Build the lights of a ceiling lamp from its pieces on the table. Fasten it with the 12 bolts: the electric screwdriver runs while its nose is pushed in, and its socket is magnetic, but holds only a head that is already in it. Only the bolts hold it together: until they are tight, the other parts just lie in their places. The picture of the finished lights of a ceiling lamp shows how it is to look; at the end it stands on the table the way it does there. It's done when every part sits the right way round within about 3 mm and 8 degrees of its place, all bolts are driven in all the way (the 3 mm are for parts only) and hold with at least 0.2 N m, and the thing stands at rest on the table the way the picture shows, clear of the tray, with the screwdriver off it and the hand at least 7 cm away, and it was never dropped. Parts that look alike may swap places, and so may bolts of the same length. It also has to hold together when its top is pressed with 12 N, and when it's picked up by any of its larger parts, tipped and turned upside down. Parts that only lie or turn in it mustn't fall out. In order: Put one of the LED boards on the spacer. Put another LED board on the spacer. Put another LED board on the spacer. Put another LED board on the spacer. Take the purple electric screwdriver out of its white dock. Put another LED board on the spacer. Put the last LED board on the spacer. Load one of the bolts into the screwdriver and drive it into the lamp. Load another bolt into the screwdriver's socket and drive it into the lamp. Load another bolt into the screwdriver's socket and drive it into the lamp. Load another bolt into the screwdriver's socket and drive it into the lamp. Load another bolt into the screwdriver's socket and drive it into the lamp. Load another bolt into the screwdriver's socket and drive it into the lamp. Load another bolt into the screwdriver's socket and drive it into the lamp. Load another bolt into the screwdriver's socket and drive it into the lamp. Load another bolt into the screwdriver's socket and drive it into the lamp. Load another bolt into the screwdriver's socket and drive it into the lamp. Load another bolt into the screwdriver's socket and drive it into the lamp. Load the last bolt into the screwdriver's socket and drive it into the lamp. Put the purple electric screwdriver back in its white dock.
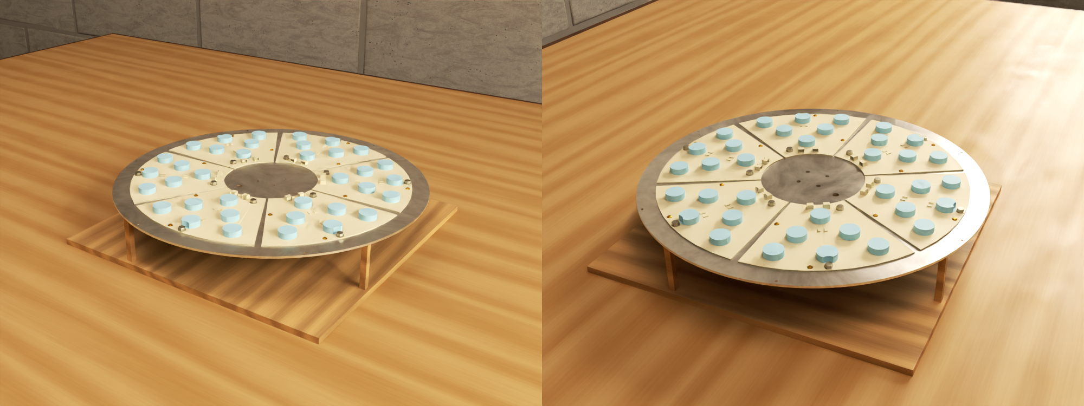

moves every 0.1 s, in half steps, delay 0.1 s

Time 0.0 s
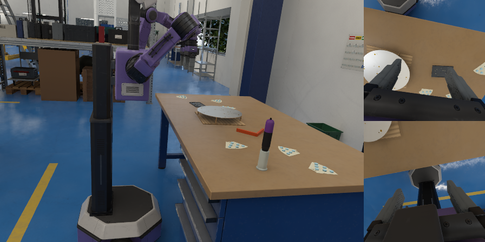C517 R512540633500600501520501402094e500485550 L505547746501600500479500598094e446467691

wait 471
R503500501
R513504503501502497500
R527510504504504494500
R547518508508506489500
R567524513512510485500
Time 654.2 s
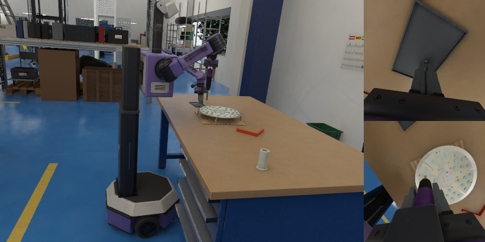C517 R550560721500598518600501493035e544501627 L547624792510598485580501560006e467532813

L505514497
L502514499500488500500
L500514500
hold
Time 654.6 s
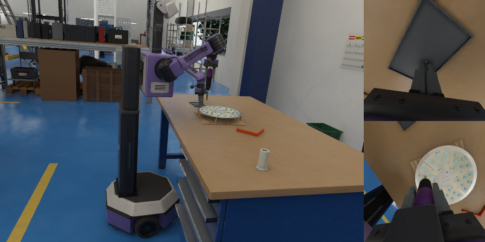C517 R550560721500598518600501493035e544501627 L548626791512598487573501569006e469532812

L500506500
L500502500
hold
hold
hold
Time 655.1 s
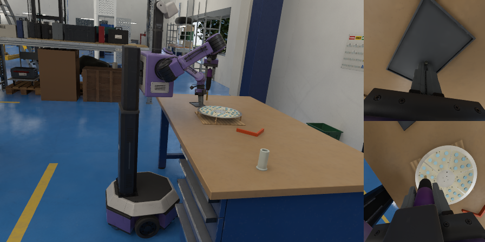C517 R550560721500598518600501493035e544501627 L548627791512598487572501569006e469532812

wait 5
L500502500500500500494
hold
hold
hold
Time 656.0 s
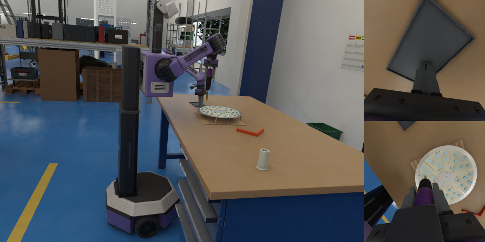C517 R550560721500598518600501493035e544501627 L548627791512598487572501569002e469532812

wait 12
L500498500
L500488500
L499472498e487496504
Re504504500 L497444495503496501500
L493426486508486507500
L483430466517464521500
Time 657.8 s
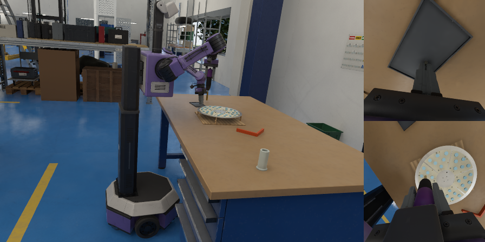C517 R550560721500598517600501493035e544501627 L548624791512598487572501569002e468531812

R499496498 L472446445526444534500
L462468429530428547500
L459482422531420554500
L454492418527418558500
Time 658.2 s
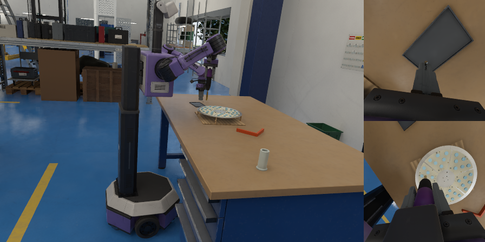C517 R550559721500598517600501493035e544501627 L544614783497600500550502586002e477520806

L454494413522416561500e613460412
L457492410514416563500
L457492405505416564500
L460490402498416564500
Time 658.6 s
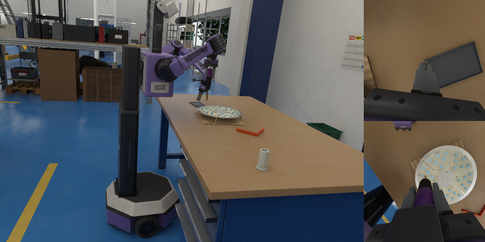C517 R550559721500598517600501493035e544501627 L538613772470595503514501599002e489515797

L460490399491416563500e556526456
L461490396484416562500
L463488395478416558500
L465488395471416557500
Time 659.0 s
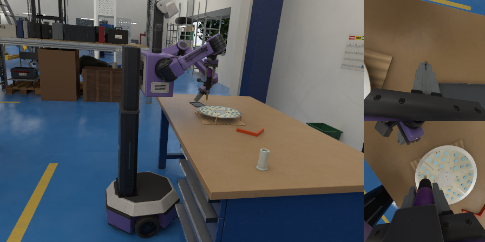C517 R550559721500598518600501493035e544502627 L532612757444581482471501596002e499517789

L470486396466416553500e493550530
L477486400463420547500
L484486410463428539500
L489488429468444530500
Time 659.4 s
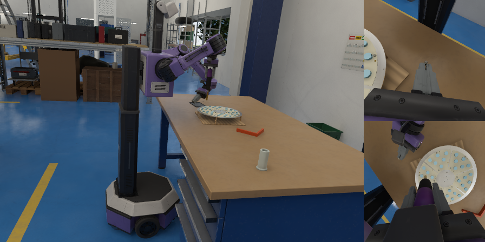C517 R550559721500598518600501493035e544501627 L527610741439558446434501575002e500524791

L495492449477460521500
L498494470486476512500
hold
hold
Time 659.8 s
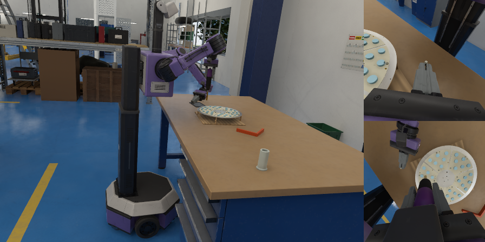C517 R550559721500598518600501493035e544501627 L526608732449542425417500556002e497529796

hold
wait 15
R495498503
R484498508
R465498520
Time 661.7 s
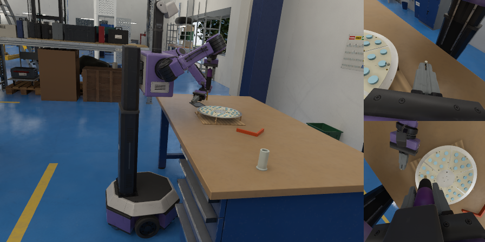C517 R550559721500598518600501493035e544501627 L526608731450540423416500554002e496529796

R438496533
R412496548
R391498559e474476564
R389504560
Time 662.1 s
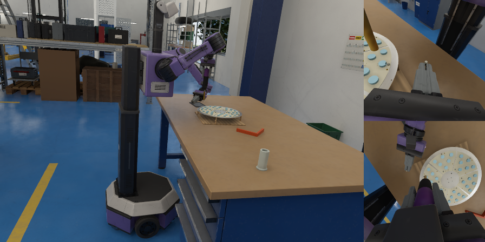C517 R543559725500598517600501493035e543499631 L526608731450540423416500555002e496529796

R405514552
R432518539500498500500
R462518522
R482514509
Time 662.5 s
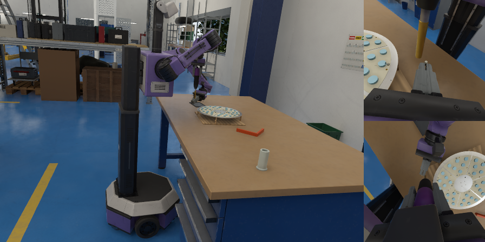C517 R527562734501599517600501493035e538496642 L526608731450540423416500555002e496529796

R494510501500500500500
R497506499
hold
hold
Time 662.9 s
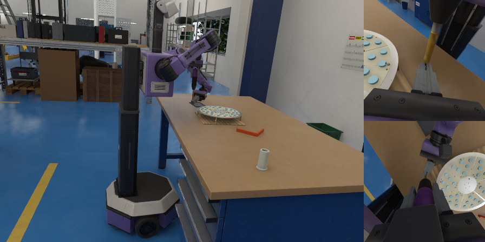C517 R526563734500599517600501493035e538497643 L526608731450540423416500554002e496529796

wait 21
R499498498
hold
R499500498
R499500498
R499500498500502500500
R498500501500514500500
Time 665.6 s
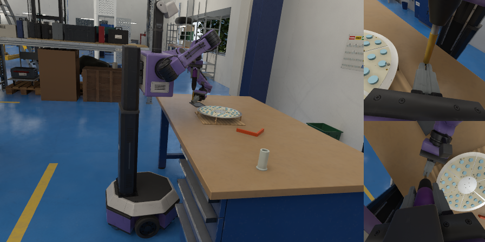C517 R526564734501599517600501493035e538497643 L526608731450540423416500554002e496529796

R498500501500530500500
R498500501500544500500e477478507
R499498498500552500500
R500498496502556499500
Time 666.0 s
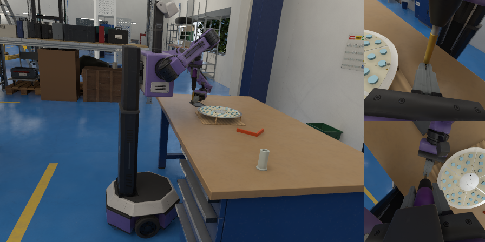C517 R526564734503599517598500482035e536495643 L526608731450540423416500555002e496529796

R503498492502556499500
R505498493500556500500
R507498496500556500500e470476511
R506498499500556500500
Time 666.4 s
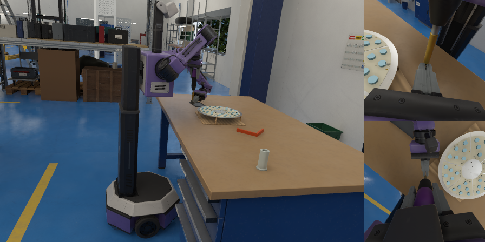C517 R526564734508598516589500455035e532490644 L526608731450540423416500554002e496529796

R504498503500556500500
R501498502499556498500 L498498501
R498498501499556498500
R496498497499556498500
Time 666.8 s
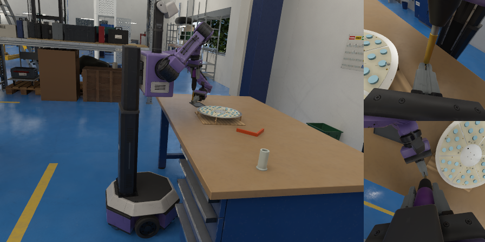C517 R528564734512599512570500428035e525486647 L526608731450540423416500554002e496529796

R500498496502556499500e462480514
R502498495502556499500
R502498495502556499500
R502498495500556500500
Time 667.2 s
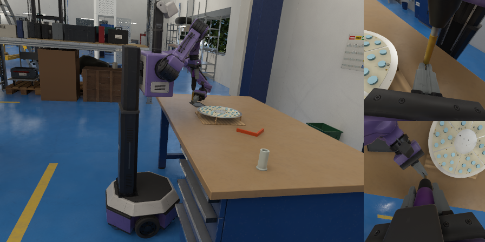C517 R528564733515598508546500411035e519483649 L526608731450540423416500554002e496529796

R500496496500554500500
R499498498499536498500
R499498498499514498500
R500498500499498498500
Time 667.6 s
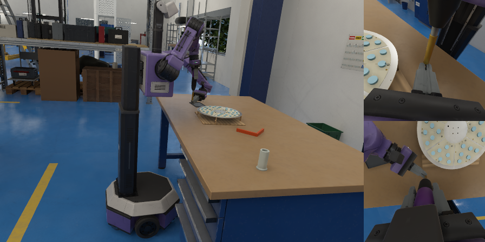C517 R528564733517598504522500403035e514481652 L526608731450540423416500554002e496529796

R500498500500492500500
hold
hold
R499498498
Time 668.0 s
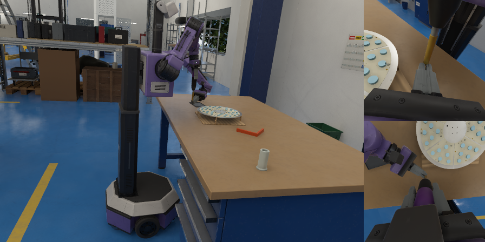C517 R528564733517598505525500403035e515481652 L526608731450540423416500554002e496529796

hold
hold
hold
hold
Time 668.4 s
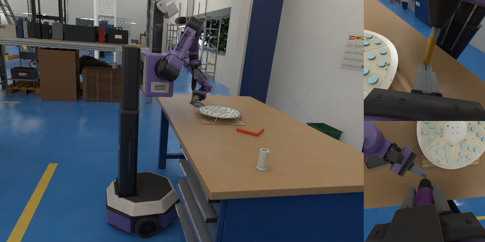C517 R528564733517598505525500403035e515481651 L526608731450540423416500554002e496529796

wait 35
L500500500500500500514
L500500500500500500509
hold
hold
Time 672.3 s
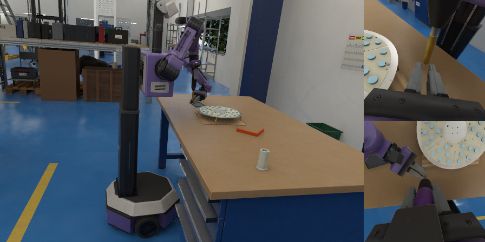C517 R528565733517598505525500403035e515481651 L526608731450540423416500554013e496529796

L501496502
L505488506
R500494500 L512476519502500499500
R501484497e505500493 L523462538506504495500
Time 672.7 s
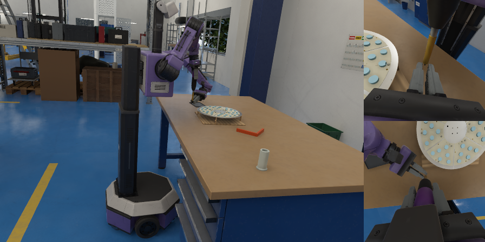C517 R528564733517598505525500403035e515481651 L527607732450540423416500554011e496528796

R511480486 L534458559514510488503
R532482461 L544466583529520477500
R555490436 L551478602544530467500
R576496410e535494418 L556490615552538456500e500444478
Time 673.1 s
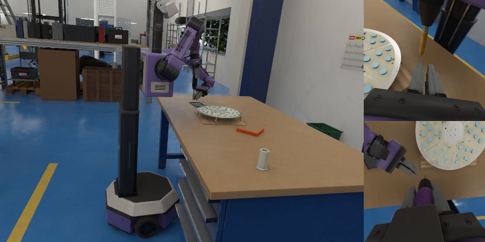C517 R530562730517598505525500403035e516481649 L531602741449550430419501559011e495525796

R588502395 L559498622557542449503
R595504385 L560502629556544443503
R598508384e538510394 L562504637553546440495
R600508383 L563506647546548441500
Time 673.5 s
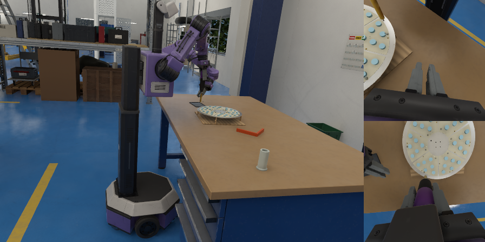C517 R545563713517598505526501403035e522480632 L541602762456581462436502577010e494514793

R600510383 L562506655540550442500e465482520
R601510384 L562504659533550445500
R601508384e525530402 L557504659525548452500
R597508386 L551504660520548459500
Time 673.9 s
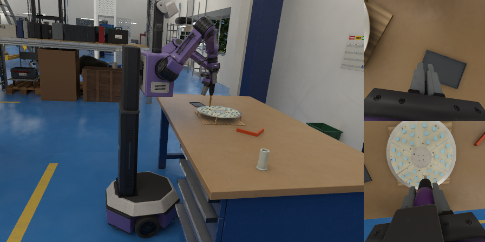C517 R559565698517598505526501403035e526483621 L549603782473595484454502589008e490512795

R595508385500500500500 L545508661514546466500
R595510385e514540412 L540510661511544472500e479544535
R585514397 L538510660508544476500
R564526423 L535510659505542479500
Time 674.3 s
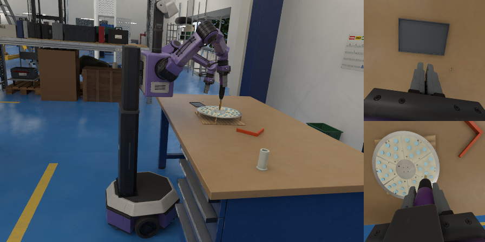C517 R575566679517598506526501403035e530489604 L557604809490599496479502598008e485518801

R538534452 L532516649504540480500
R520530477 L527530630503536483500
R507522492 L520546602502528486500
R502512499 L510552564
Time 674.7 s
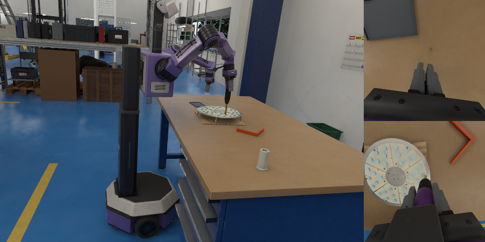C517 R580571674517598505526501403035e531492600 L561607827497600498497502600008e487525802

L505548533
R499502498 L502532513503504496500
hold
hold
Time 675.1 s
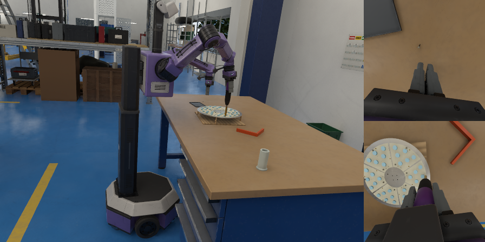C517 R580572673517598505526501403035e532493601 L562613833500600499502501600008e489531802

hold
hold
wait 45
R498498501 L497500499500496500500
R497498504 L497502499500488500500
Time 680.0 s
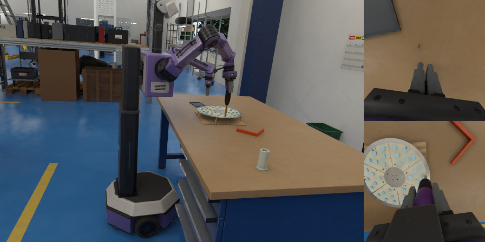C517 R580572673517598505526501403035e531493601 L562614833501600500502500600008e489531802

R498500505 L495502498500472500500
R496500506 L492504497499452498500e491496504
L491504496499432498500
L489504496501416497500
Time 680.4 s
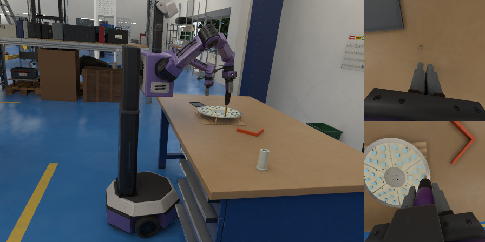C517 R580573674517598505526500403035e532492601 L561614833501600500488501599008e489531802

R498496501 L489504496501406497500
R499498498 L487504496501400497500
R499500498 L487504496501398497500e494478501
R499502498 L485504496502398499500
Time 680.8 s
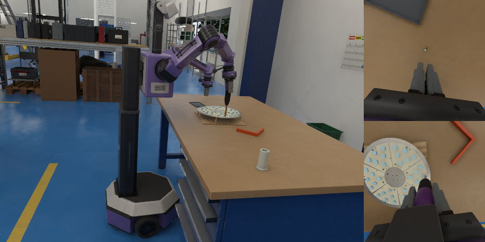C517 R580573674517598505526500403035e531493601 L560615832502600501443501582008e487528803

L485504496502398499500
L485504496502398499500
L485504496502398499500
L484504495502398499500e504478491
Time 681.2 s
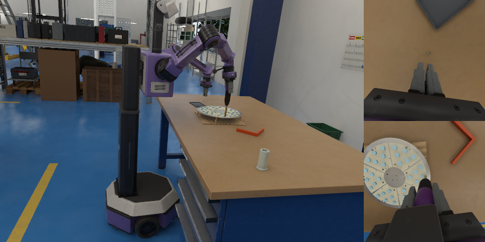C517 R580573674517598505526500403035e532493601 L558616831502600503407500536008e487523802

L485504496502398499500
L484504495502398499500
L485506496503398501500
L484506495503398501500
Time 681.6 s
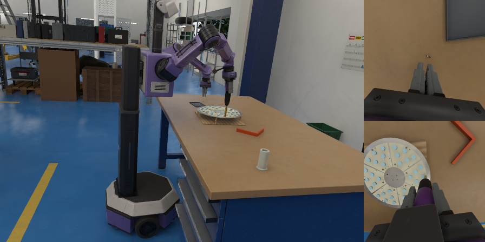C517 R580573674517598505526500403035e532492601 L556617831500600504401501484008e488520800

L486506494503398501500e515486481
L486508494503398501500
L484510495503398501500
L487514496503398501500
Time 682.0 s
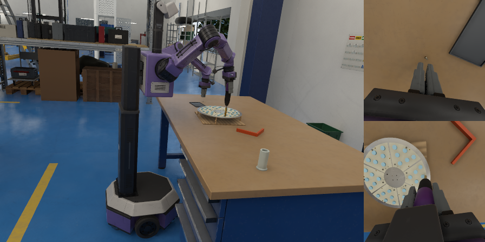C517 R580573674517598505526500403035e532493601 L554618830497600504423500436008e491518797

L487516496501400502500
L488522495501406502500e520504486
L488526495501424502500
L490532498501448502500
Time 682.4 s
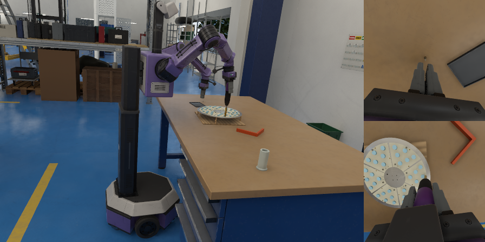C517 R580573674517598505526501403035e532493601 L552621829494600502463500407008e494518794

L493530499501470502500
L496522500
hold
L500504500
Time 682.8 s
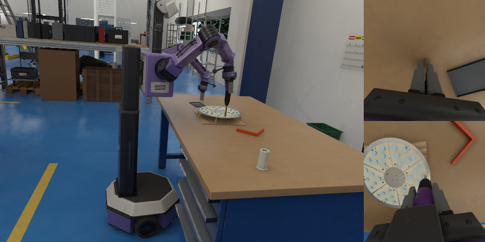C517 R580573674517598505526500403035e532493601 L552625829493600502475500403008e496520794

L500500500
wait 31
L498504501500502500500
R499498498 L498508501499506498500
L498512501499508498500
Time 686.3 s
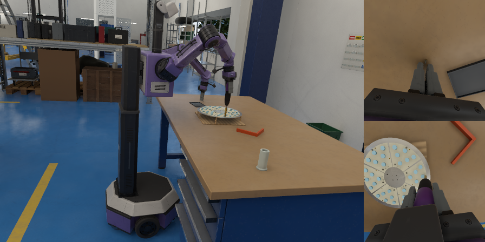C517 R580573674517598505526500403035e532493601 L552625829493600502474500403008e496521794

R499500498 L498514501500508500500
R500500500 L498512501500506500500
L500510500
R500500500 L500506500
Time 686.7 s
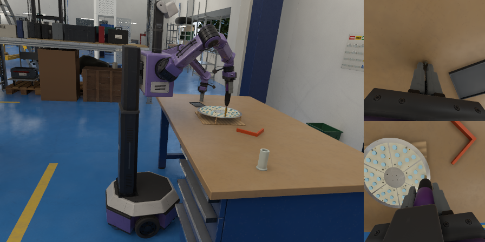C517 R580574674517598505526501403035e532493601 L551627830493600502471500404008e496522794

hold
hold
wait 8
L500500500500500500492
hold
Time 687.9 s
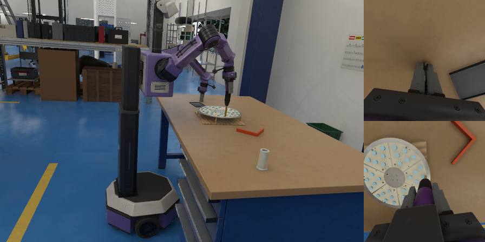C517 R580574674517598505526501403035e532493601 L551628830494600502471500404008e496522794

hold
hold
hold
hold
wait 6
